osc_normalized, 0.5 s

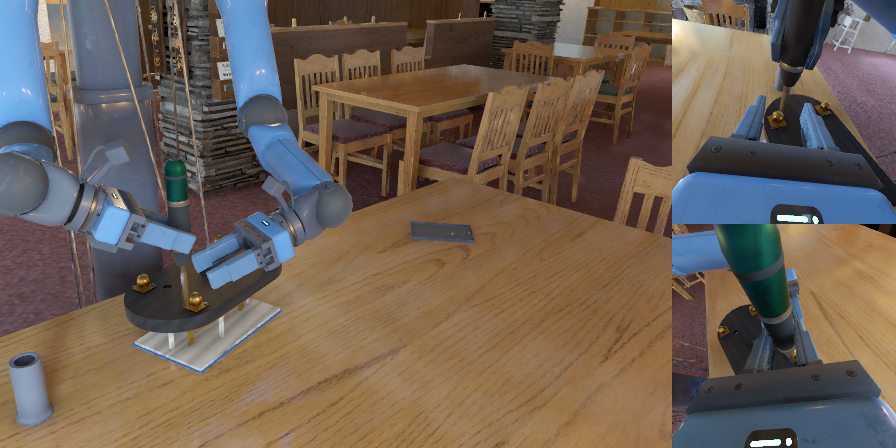R 526 -110 219, 11 87 -48, 99 -13 -3, 30. L 527 -69 157, -4 -96 -29, -100 3 1, 50. Base. Camera 1291 -403 573, -74 55 -38, 58 81 3

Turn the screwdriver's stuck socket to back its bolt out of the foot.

[0.000, 0.000, 0.000, 0.000, 0.000, 0.000, 1.00, 0.000, 0.000, 0.000, 0.000, 0.000, 0.000, -0.06, 0.000, 0.000, 0.000]
